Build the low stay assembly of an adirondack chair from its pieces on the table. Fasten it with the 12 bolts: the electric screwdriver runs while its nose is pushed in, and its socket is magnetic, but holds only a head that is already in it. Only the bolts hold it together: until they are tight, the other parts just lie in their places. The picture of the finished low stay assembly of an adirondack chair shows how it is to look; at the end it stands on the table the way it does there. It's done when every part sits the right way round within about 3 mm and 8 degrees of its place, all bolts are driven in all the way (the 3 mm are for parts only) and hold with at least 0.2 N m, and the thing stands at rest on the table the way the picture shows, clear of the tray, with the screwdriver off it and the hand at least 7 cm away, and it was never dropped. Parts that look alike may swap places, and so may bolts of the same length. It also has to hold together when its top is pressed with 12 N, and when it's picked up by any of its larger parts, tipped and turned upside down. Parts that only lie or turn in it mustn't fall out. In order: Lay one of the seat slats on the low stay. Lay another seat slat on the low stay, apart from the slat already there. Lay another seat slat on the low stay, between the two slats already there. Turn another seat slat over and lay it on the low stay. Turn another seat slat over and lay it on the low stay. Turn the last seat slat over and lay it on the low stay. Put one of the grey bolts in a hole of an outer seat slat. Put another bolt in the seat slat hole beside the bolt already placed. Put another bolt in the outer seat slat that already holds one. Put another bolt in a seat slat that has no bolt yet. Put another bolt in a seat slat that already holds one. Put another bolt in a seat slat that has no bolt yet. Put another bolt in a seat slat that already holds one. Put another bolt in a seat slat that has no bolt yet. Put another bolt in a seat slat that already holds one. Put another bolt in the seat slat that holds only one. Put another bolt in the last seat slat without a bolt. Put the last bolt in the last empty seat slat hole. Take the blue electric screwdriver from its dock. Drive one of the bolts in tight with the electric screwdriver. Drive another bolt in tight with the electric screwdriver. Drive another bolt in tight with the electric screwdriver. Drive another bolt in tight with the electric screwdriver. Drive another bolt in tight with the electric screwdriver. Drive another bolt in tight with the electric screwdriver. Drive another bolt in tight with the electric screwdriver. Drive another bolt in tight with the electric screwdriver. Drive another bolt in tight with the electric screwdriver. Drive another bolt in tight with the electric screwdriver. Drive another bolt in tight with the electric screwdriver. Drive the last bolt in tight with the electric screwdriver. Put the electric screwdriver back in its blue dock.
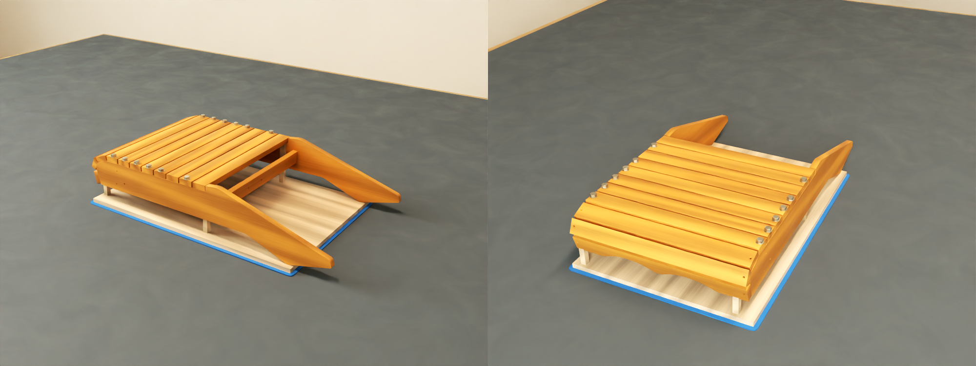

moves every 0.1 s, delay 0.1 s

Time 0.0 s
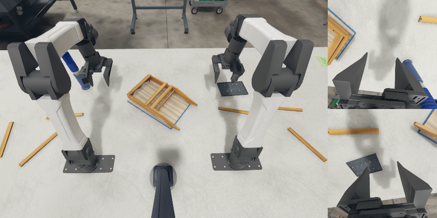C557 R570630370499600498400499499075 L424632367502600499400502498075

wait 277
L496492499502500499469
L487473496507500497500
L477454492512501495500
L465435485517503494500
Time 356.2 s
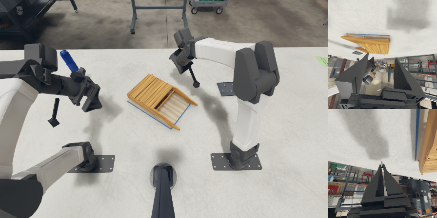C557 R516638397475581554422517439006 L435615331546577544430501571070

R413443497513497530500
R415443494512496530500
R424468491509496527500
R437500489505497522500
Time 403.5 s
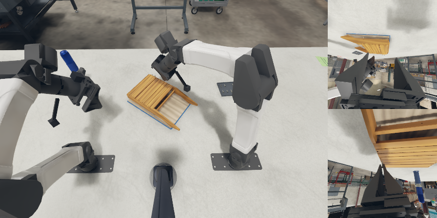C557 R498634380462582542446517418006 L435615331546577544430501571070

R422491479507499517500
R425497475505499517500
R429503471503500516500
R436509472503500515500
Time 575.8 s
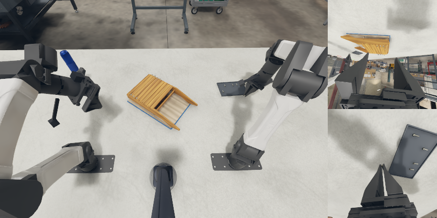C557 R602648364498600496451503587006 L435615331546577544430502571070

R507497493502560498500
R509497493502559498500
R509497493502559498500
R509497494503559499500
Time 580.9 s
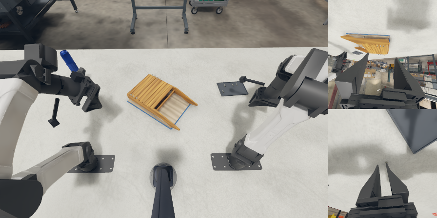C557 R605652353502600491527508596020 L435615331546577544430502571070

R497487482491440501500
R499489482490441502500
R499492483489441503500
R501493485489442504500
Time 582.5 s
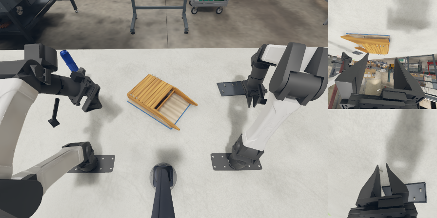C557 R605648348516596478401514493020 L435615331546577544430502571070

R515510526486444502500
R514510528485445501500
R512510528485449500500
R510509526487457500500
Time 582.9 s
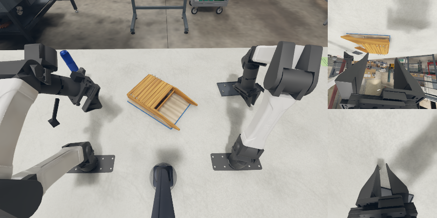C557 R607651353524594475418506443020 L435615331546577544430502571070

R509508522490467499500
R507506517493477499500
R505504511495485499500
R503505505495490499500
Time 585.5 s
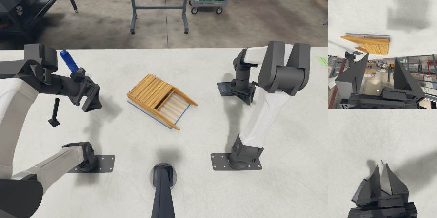C557 R609653357530592473436499423020 L435615331546577544430502571070

R506501502498495502500
R504501502499497501500
R501501503
R500501503500500500500
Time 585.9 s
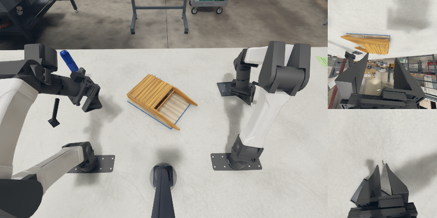C557 R610653357530592473438497422020 L435615331546577544430502571070

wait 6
R500500502
R502499501499498499500
R504497498496496499500
R504497499497496499500
R502499501499498500500
R501500502500500500500
hold
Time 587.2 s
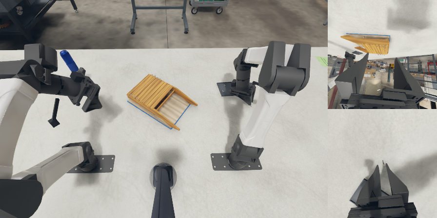C557 R610653357530592473439496421020 L435615331546577544430502571070

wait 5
R501501502
R500506500498500500500
R500512498496500501500
R500514497495500501500
R500515496
R500513497495500501500
R501509498
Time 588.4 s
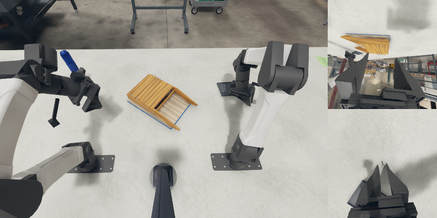C557 R610655356529591470439494421020 L435615331546577544430502571070

R501505499498500500500
R500503500500500500500
R500502501
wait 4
R500502501500500500480
hold
hold
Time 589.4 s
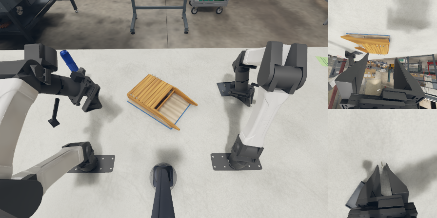C557 R610655356530591470439493421015 L435615331546577544430502571070

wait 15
R498490502501500500500
R494470505502500501500
R483461517510502501500
R467463536523506502500
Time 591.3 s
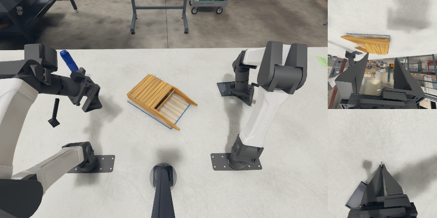C557 R609654356529590469440492421006 L435615331546577544430502571070

R449474550534508503500
R432491553538510506500
R423503552538510509500
R419506550537511512500
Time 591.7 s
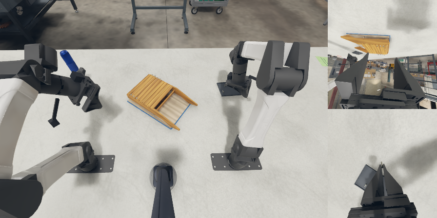C557 R598647367528595490438510422006 L435615331546577544430502571070

R417503544534510515500
R417495542533509517500
R416488541532508519500
R416484538530508521500
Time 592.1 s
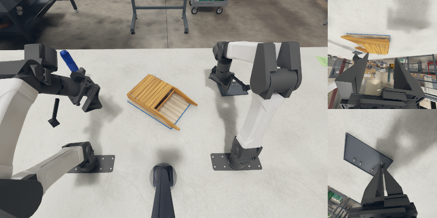C557 R576649378518597515433523430006 L435615331546577544430502571070

R415482534528507523500
R414482528525506524500
R413479522523504525500
R413475516521503527500
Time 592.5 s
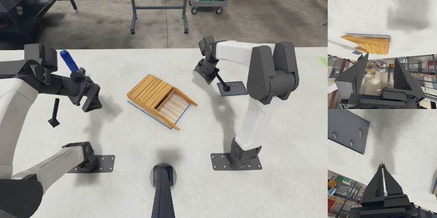C557 R557647386505594535427527437006 L435615331546577544430502571070

R413471511520502528500
R414466508518501529500
R414463505516500529500
R415462501515499530500
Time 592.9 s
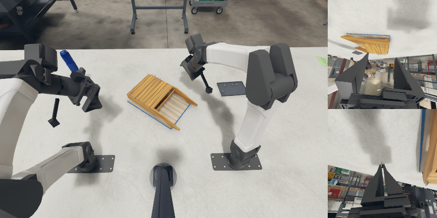C557 R535642389486586549422521441006 L435615331546577544430502571070

R417461495513498530500
R419459490511498531500
R426468488509497529500
R434485490508497527500
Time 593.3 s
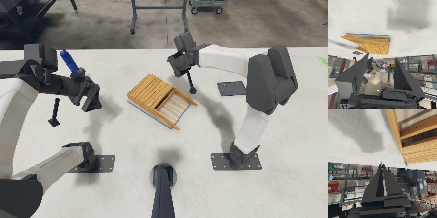C557 R510634387464573558421508440006 L435615331546577544430502571070

R452506493
R476525496503499510500
R493529499501500503500
R500524502
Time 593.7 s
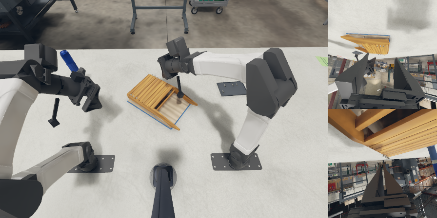C557 R498635384452564559422499438006 L435615331546577544430502571070

R501516502
R500505502
R500499502501500500500
R499498502
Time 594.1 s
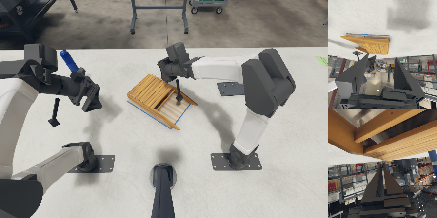C557 R498637384452564560422499438006 L435615331546577544430502571070

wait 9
R500499502
R501506502500498498500
R502513503500496495500
R502514503501495494500
R501513503501495494500
R499506503501497496500
R498497503501499500500
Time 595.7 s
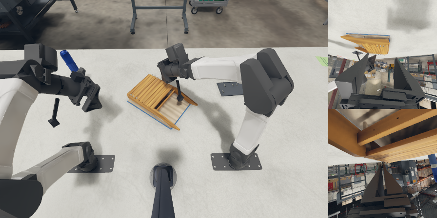C557 R499639385452565559423502436006 L435615331546577544430502571070

R497493503
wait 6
R498498502500500500500
R499507502499500499500
R499511501498500498500
hold
R499507501499500499500
R499500502500500500500
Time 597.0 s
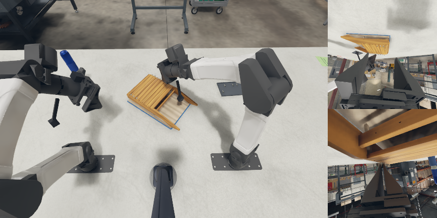C557 R499640385453566559424502436006 L435615331546577544430502571070

R499495502
hold
hold
hold
R499495502
hold
R498494503502500501500
R497492505503499501500
R496491506504499501500
R498494504503499501500
R499496501502500501500
R499496501501500501500
hold
hold
hold
hold
hold
R498495503502499501500
R496493505504499501500
hold
R497496502502499501500
R499498501501500500500
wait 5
R499498501501500500514
R499498501501500500504
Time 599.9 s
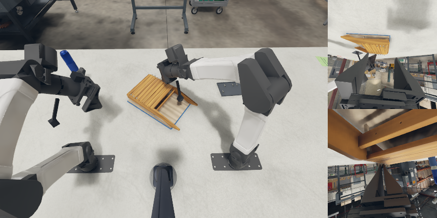C557 R498640385452565559424502435006 L435615331546577544430502571070

hold
hold
hold
hold
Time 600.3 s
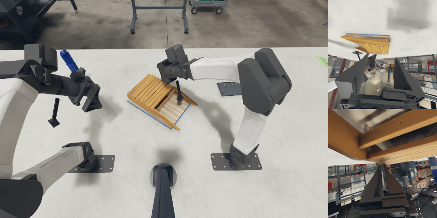C557 R498640385452565559424502435010 L435615331546577544430502571070

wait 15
R502485502
R507465503500502500504
R519462508496504496500
R535470514490507492500
R553483522486511489500
R572502525483515486500
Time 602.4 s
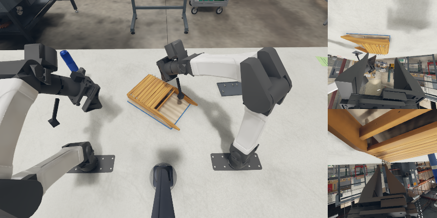C557 R501633388456568558422502438014 L435615331546577544430502571070

R581522520478517484500
R583537512474516483500
R583540504472515484500
R583532500472515486500
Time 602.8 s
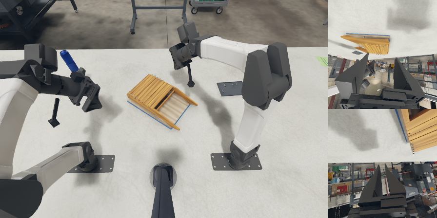C557 R521634397472579555413503451014 L435615331546577544430502571070

R582523497474515488500
R582518493474515490500
R581517487474515491500
R582518481472515492500
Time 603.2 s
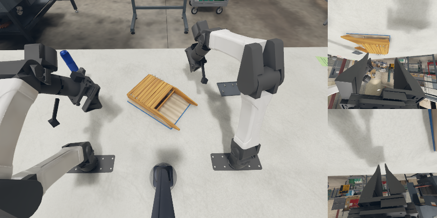C557 R544639400488591541406503466014 L435615331546577544430502571070

R580517475471515494500
R578513471470515495500
R574509465470514497500
R569504460470514498500
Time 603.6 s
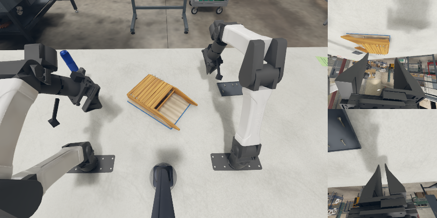C557 R566643397498598522402502482014 L435615331546577544430502571070

R557513461474512500500
R544528468480509501500
R527533481489506501500
R513526496498503501500
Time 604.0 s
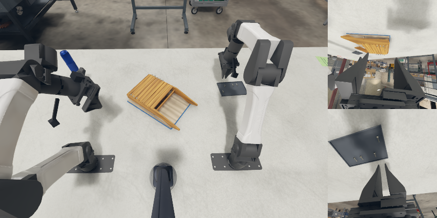C557 R582644390500600504400500494014 L435615331546577544430502571070

R503520503503501501500
R500514507
R499511507504499500500
R499509504501499501500
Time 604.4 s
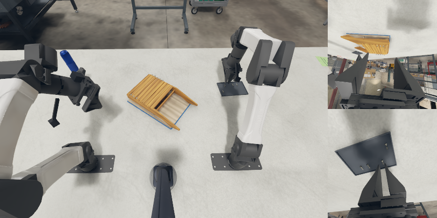C557 R585651388499600501400499497014 L435615331546577544430502571070

R499506503
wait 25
R498505501499499501500
R498509500498499501500
R499515498496500500500
R499518497
R499519497495500500500
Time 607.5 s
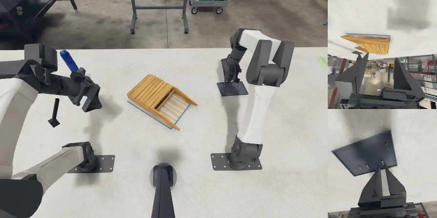C557 R585652389499600501400499497014 L435615331546577544430502571070

R499515498497500500500
R499507500499500500500
R499503502
hold
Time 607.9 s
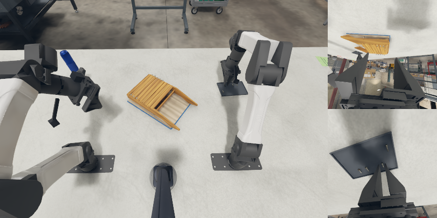C557 R585653388499600500400499497014 L435615331546577544430502571070

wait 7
R499505501
R499513499497500500500
R499519498495500501500
R499522497
R499521497
R500512499498500500500
R500504501500500500500
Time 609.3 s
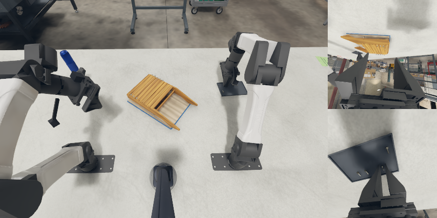C557 R585656388499600497400499497014 L435615331546577544430502571070

R500503502
hold
hold
hold
hold
R500504502500500500486
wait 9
R499500501
R501480499501504500500
R503462495501510500500
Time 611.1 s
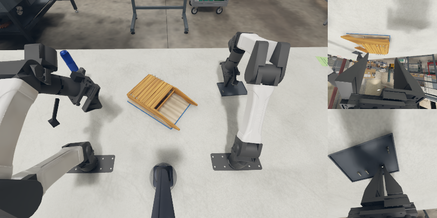C557 R585656388499600497400499498006 L435615331546577544430502571070

R507463490502524499500
R511471487502539499500
R516478482503551499500
R519486478502558499500
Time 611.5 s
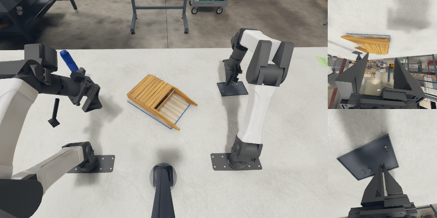C557 R587649385500600497402500519006 L435615331546577544430502571070

R518491476501560499500
R516492480502559499500
R514491485503558498500
R514489487504557498500
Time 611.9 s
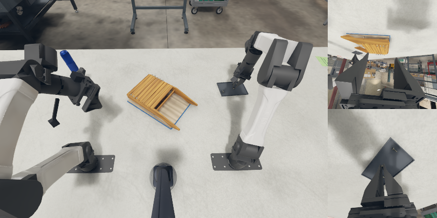C557 R593649376499600494423503564006 L435615331546577544430502571070

R514489488504557498500
R513490488504557499500
R514492487504557499500
R516494485503557498500
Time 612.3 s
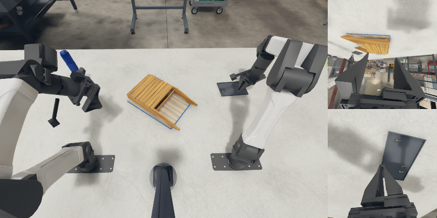C557 R596648371498600495456504590006 L435615331546577544430502571070

R517495485503557498500
R518497484503557497500
R519498483503557497500
R519500482502556497500
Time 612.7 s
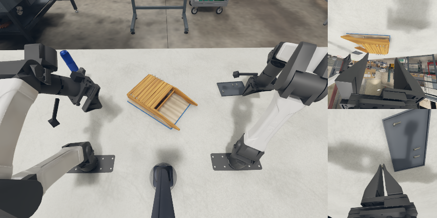C557 R601649364498600495509505599006 L435615331546577544430502571070

R520501482502555498500
R520503482502553498500
R519507486503545497500
R516511490504535497500
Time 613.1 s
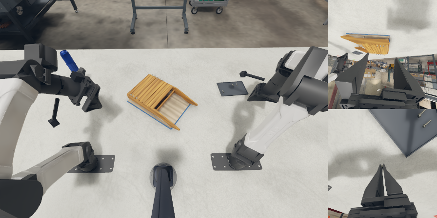C557 R606650357497600495552506585006 L435615331546577544430502571070

R511518498504522497500
R508523504504510498500
R504520507504503499500
R501514507504500500500
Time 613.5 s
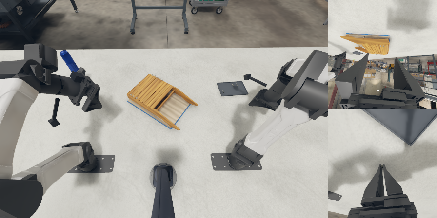C557 R608655355498600497564504577006 L435615331546577544430502571070

R501507506
R501502503502500500500
R501500501
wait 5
R500505500499500501500
R499510499498500502500
R499511498497500502500
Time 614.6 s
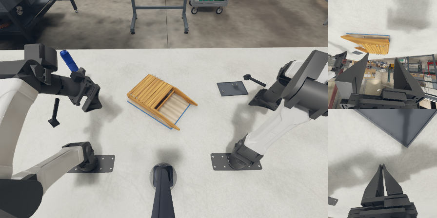C557 R608655357499600499564501577006 L435615331546577544430502571070

hold
R500507500
R501502502500500500500
hold
hold
R502501502
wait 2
R502501502500500500515
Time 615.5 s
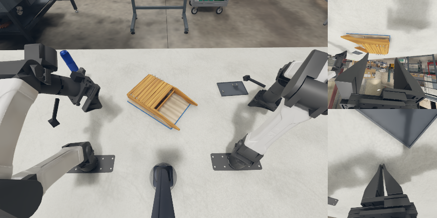C557 R608657356498600497564503577006 L435615331546577544430502571070

R501501502500500500506
hold
hold
hold
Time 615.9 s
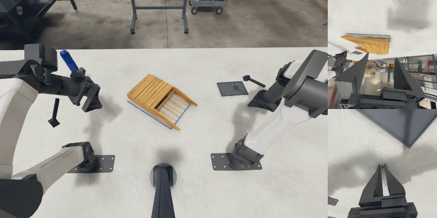C557 R608657356498600497564503577012 L435615331546577544430502571070

R502501502
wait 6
R501495501500498500508
R499481500499493498500
R497472496498483498500
R495476491495468498500
R492482485494454499500
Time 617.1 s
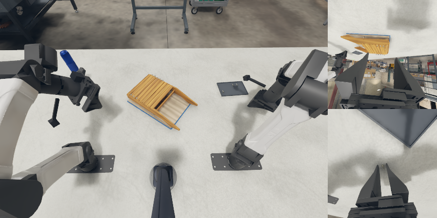C557 R608655356498600496561505579020 L435615331546577544430502571070

R489487480492444500500
R488489476491440501500
R491488476491439502500
R494488478491440503500
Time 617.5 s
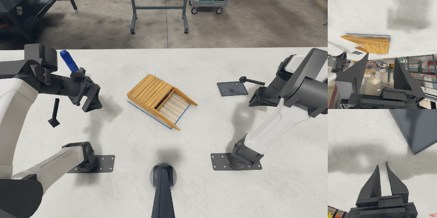C557 R605651352501600491523509597020 L435615331546577544430502571070

R496489480491441504500
R498491482491441505500
R499493485491441505500
R500494487491441506500
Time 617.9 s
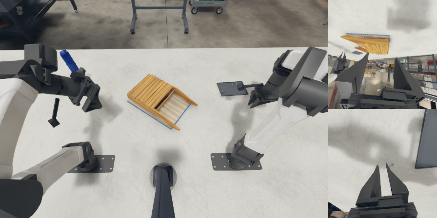C557 R603648348504599486474514596020 L435615331546577544430502571070

R501495490492442506500
R503496494492442507500
R505497497492442507500
R507498500492442507500
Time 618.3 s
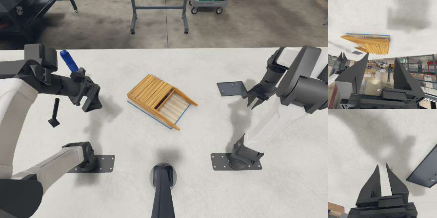C557 R602647346507598484432516571020 L435615331546577544430502571070

R508500502492443507500
R509501505491443506500
R511503510491443505500
R512505514490443504500
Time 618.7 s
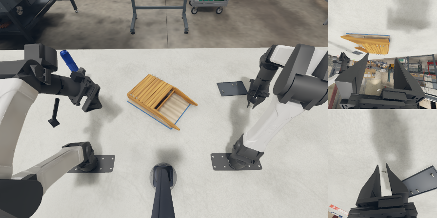C557 R603647346509598482406514531020 L435615331546577544430502571070

R515507519490443504500
R517508522489443503500
R517509524488443502500
R517509525487444500500
